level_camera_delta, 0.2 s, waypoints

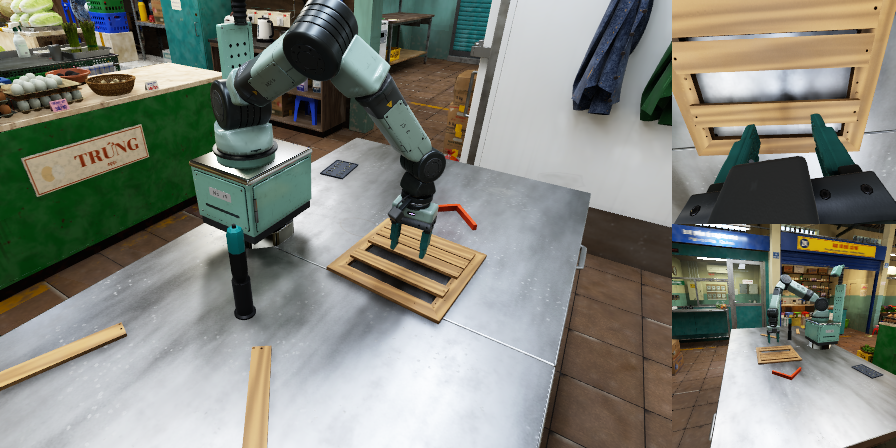R 188 553 784, -1 100 1, 88 1 -47, 61. Camera 649, 1 53 85, 100 -2 0

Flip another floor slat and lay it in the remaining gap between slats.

R487499460500534500500
